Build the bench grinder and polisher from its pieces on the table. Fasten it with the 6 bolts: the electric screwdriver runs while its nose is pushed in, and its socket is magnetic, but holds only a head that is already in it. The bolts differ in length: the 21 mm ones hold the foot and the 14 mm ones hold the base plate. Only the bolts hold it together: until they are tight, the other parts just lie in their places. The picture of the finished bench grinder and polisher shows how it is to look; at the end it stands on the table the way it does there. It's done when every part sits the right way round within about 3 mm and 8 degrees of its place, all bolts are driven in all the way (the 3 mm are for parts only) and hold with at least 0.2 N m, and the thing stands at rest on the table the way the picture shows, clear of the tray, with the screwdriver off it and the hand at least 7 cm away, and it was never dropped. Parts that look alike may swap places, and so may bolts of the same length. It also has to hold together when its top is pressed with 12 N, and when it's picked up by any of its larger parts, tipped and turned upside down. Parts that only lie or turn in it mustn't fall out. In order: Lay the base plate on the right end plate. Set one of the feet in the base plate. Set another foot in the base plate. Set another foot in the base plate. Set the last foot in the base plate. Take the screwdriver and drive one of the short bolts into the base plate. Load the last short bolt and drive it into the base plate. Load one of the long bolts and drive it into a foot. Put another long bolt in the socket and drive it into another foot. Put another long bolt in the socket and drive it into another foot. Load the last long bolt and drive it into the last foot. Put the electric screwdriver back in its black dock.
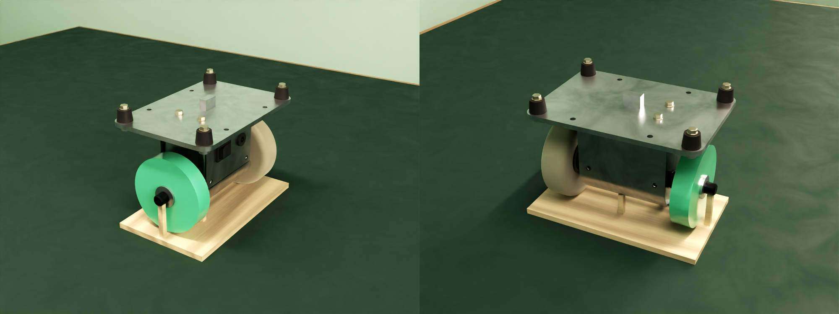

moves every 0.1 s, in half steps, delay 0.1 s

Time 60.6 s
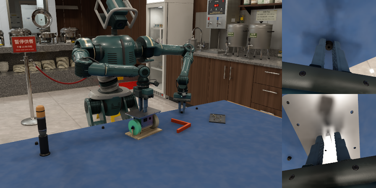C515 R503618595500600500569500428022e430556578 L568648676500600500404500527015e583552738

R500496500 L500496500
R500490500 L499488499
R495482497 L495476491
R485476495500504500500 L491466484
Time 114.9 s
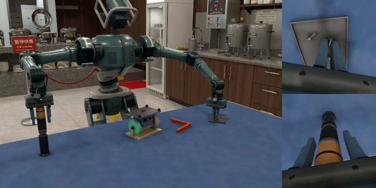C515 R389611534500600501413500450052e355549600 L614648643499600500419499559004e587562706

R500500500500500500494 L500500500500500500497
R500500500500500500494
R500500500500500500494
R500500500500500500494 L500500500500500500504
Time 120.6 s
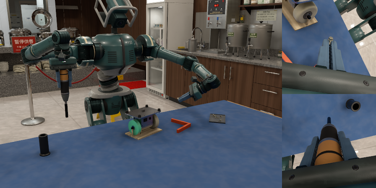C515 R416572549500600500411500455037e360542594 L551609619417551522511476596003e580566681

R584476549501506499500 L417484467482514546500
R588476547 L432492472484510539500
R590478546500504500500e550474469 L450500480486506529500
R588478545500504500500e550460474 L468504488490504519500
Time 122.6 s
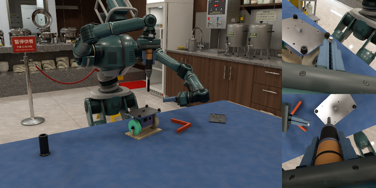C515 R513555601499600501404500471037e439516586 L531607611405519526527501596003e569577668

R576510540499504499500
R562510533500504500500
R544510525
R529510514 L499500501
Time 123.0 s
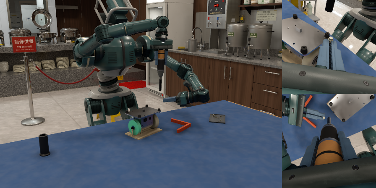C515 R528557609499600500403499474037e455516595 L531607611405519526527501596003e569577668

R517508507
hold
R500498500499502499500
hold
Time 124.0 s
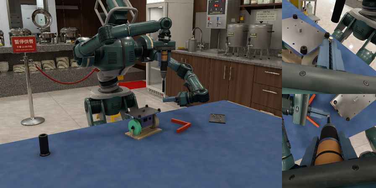C515 R531559611500600500403500475037e458517597 L531607611405519526527501596003e569577668

R500504503
R501512501
R501520499
R501526499
R501524501
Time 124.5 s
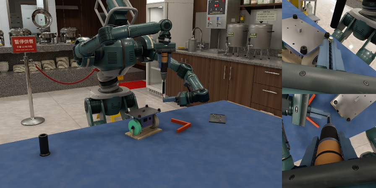C515 R531562611500600500403500475037e459519597 L531607611405519526527501596003e569577668

R501518501
R500512500 L500498500
R499508501
R499508501
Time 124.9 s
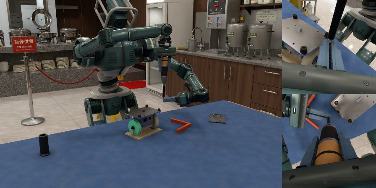C515 R532567611500600500403500475037e459521596 L531607611405519526527500596003e569577668

R500510500
R500510500
hold
R500508500
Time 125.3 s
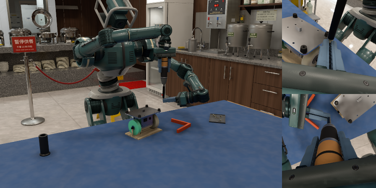C515 R532568611500600500403500475037e459521596 L531608611405520526527500596003e569577669

hold
R500504500
hold
hold
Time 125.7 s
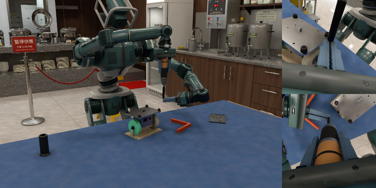C515 R532568611500600500403500475037e459522595 L531607611405519526527500596002e569577668

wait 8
L500498500500500500514
L500498500500500500511
hold
hold
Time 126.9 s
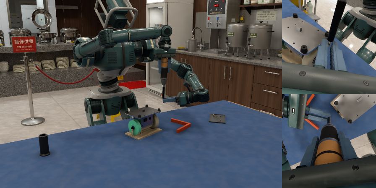C515 R532568611499600500403499475037e459522596 L531607611405520526526501596012e569577668

hold
R499494501
R499492501
R500488500 L503500500
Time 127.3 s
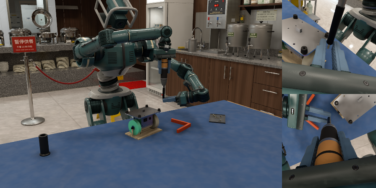C515 R532569611500600500403500475037e459522595 L531607611405519526526501596013e569577668

R500486500 L508498500
R495480497 L514496501503500497500
R488476492 L520494504509498495500
R474476483 L525494510516496488500
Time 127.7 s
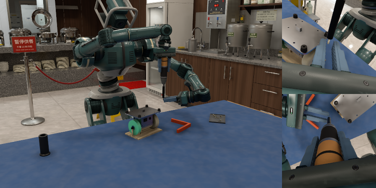C515 R531566610500600500403500475037e458521595 L533606611405520526526500596013e569576668

R459478472 L529494517524492481500
R445484463 L528492526532488476500
R434492457 L531494534540486470505
R429500451 L535496539544482466500
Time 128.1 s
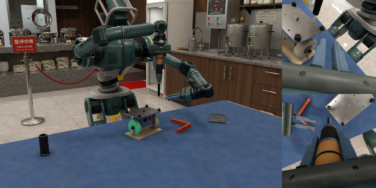C515 R523562605500600500403500475037e450519590 L539605615407527525519479596013e574573673

R431510449 L539498538546478464500
R437522454 L542500535547476466500
R446530460 L546502534546474464500
R457534466 L549504531544472466500
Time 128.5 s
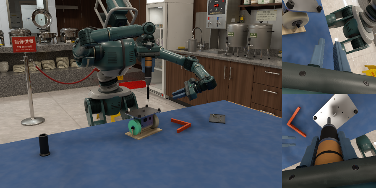C515 R508565594500600500403500474037e434521582 L547605623412542523495445583018e581566683

R467532476 L549506528543470467500
R481522488 L549506528543470467503
R489514494 L549508528540466467500
L551508527539464465495
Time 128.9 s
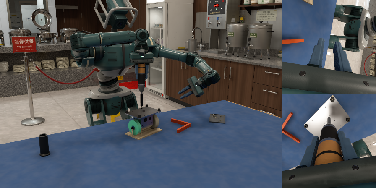C515 R501572588500600500403500474037e427525579 L557606630420557521462426556021e585560691

L552510526537462467500
L553512523536460468500
L554514521536458468505e507476520
R500498500e499492501 L554516519533456468500
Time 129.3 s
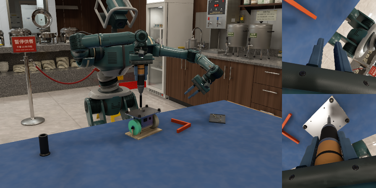C515 R500573588500600500403500475037e426526579 L569608635431570517432428518020e587555697

L553518517531456469500
L553520514529454469500
L556522512527452470500
L557522510524450470500
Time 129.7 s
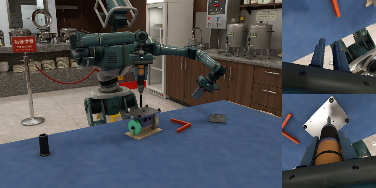C515 R500573588500600500403500475037e426525579 L581612639443581514419447476016e588551701

L556524509521450470500
L555526507520448471500
L552528504520446471500
L551530500519446473500
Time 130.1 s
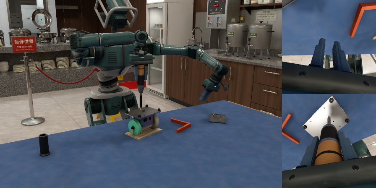C515 R500573588500600500403500475037e426525579 L593618641457590510427472437016e588550703

L550530499514444474500
L547532496511444474500
L544536493510444475500
L540540488507442475500
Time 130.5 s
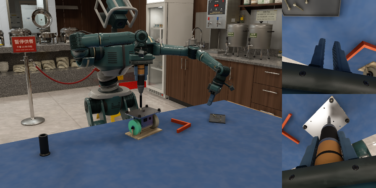C515 R500573588500600500403500475037e426525579 L604624641472596506457493410016e588550703

L537542488506442476500
L535542485501444477500
L531540483500446479500
L524534484500454482500
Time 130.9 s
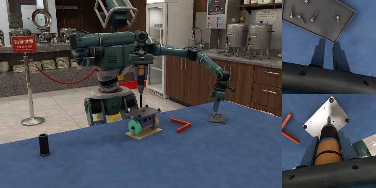C515 R500573588500600500403500475037e426525579 L613634638487599502499502400016e588552700

L518528487499464484500
L510518491499474490500
L507510493499484496500
L503504497500494497500
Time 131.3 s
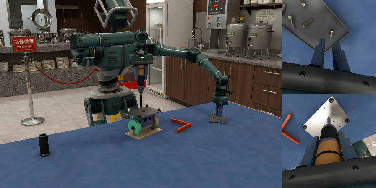C515 R500573588500600500403500475037e426525579 L617640635498600500528500404016e587555698

hold
hold
hold
hold
hold
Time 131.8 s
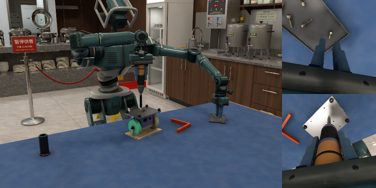C515 R500573588500600500403500475037e426525579 L617641635499600500531500405016e587555697

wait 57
R500500500 L500502500499500501494
R500504500 L501506499494500503500
R500510500 L503514500490502507497
R501514501 L500522503487506509500
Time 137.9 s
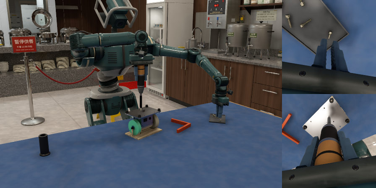C515 R500574587500600500403500475037e426525579 L617641635499600498531499405010e587555697

R499516501 L499524501487506509500
R499514501 L499524501490504507500
R500510500 L500518500
R501506499 L500510500
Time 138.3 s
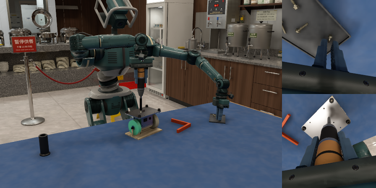C515 R500578588500600500403500475037e426527578 L617646635492599489527492404010e587559699

R500502500
R500500500 L500502500
hold
hold
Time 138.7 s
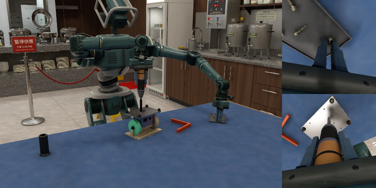C515 R500579588500600500403500475037e426528578 L617647635492599489527491404010e587559699

L500502500500500500497
hold
hold
L499502499499500501497
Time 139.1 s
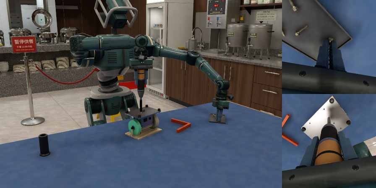C515 R500579588500600500403500475037e426528578 L617647635492599489527492404004e587559699

hold
hold
L499502499500500500504
hold
hold
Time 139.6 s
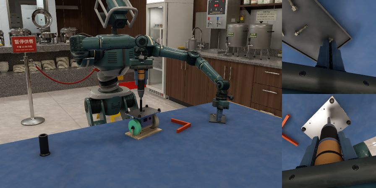C515 R500579588500600500403500475037e426528578 L617648635492599489527491404003e587560699

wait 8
R500500500
R500506500
R500508500
R500508500
R500508500
